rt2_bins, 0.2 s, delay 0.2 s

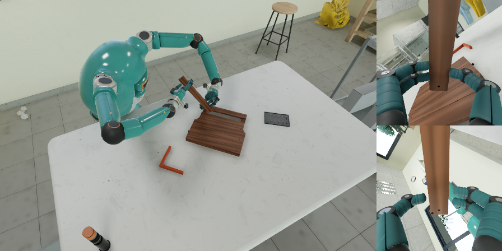R 427 2 250, 6 100 -6, -71 0 -71, 46, tips 0 -32 130, 12 31 131, -12 31 130. L 554 -16 123, -4 -100 4, -72 0 -70, 30, tips 0 25 129, 12 -23 130, -12 -23 130. Base. Camera 743 -926 1065, -20 61 -77, 95 30 -1

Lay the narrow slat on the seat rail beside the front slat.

0 128 108 127 120 128 128 162 128 128 128 128 128 128 128 128 128 129 128 128 130 121 128 224 128 128 128 128 128 128 128 128 128 128 128 128
